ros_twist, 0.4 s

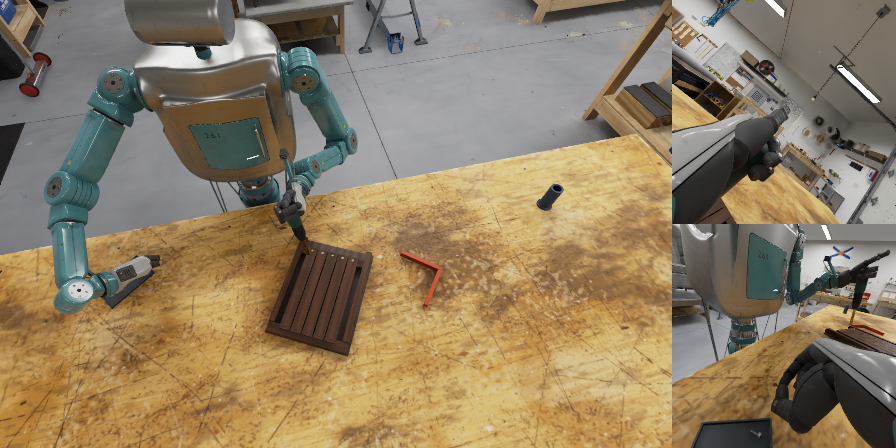R 434 -279 61, -54 -6 -84, -27 96 11, 0, tips 18 39 106, 19 52 108, 7 43 69. L 485 107 273, 55 -84 3, -81 -54 -25, 0, tips 65 -95 80, 22 -33 67, 5 -29 64. Base. Camera 965 222 961, -54 6 -84, 14 99 -3

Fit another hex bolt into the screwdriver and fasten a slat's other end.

right_twist: {linear: {x: -0.025, y: 0.115, z: 0.030}, angular: {x: 0.01, y: 0.48, z: -0.41}}
right_gripper: {position: 0.000}
right_thumb: {thumb_x: 0.000, thumb_y: 0.000, thumb_z: 0.000}
right_index: {index_x: 0.000, index_y: 0.000, index_z: 0.000}
right_middle: {middle_x: 0.000, middle_y: 0.000, middle_z: 0.000}
left_twist: {linear: {x: -0.061, y: -0.094, z: 0.037}, angular: {x: -0.20, y: -0.02, z: -0.29}}
left_gripper: {position: 0.000}
left_thumb: {thumb_x: 0.000, thumb_y: 0.000, thumb_z: 0.000}
left_index: {index_x: 0.000, index_y: 0.000, index_z: 0.000}
left_middle: {middle_x: 0.000, middle_y: 0.000, middle_z: 0.000}
cmd_vel: {linear: {x: 0.000, y: 0.000}, angular: {z: 0.000}}
